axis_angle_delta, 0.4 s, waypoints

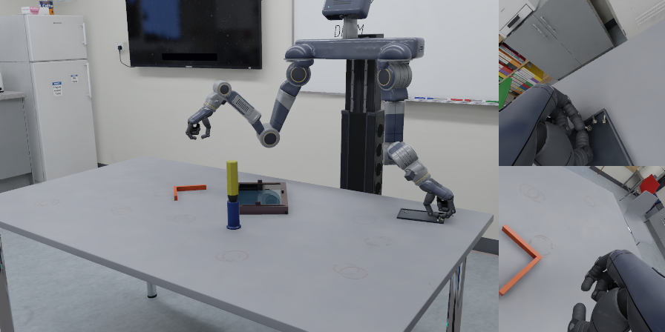R 422 -489 188, 0 0 -100, 82 -57 -1, 8, tips 17 30 107, 18 63 108, 7 43 74, -10 40 66, -21 39 60. L 322 482 1, -1 6 -100, 22 -97 -6, 0, tips 18 -38 106, 19 -53 107, 6 -44 69, -10 -41 61, -21 -40 56. Base. Camera 1988 941 602, -78 -58 -24, -59 80 -2

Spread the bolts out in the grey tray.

right position: 0.0 0.1 0.0; thumb: 0.0 0.0 0.0; middle: 0.0 0.0 0.0; ring: 0.0 0.0 0.0; little: 0.0 0.0 0.0
left position: 0.1 -0.4 -0.2; rotation: -0.44 -0.16 -0.88 0.5; thumb: 0.0 -0.1 -0.1; index: -0.1 0.1 0.1; middle: 0.0 0.0 0.0; ring: 0.0 0.0 0.0; little: 0.0 0.0 0.0
base: 0.0 0.0 0.0
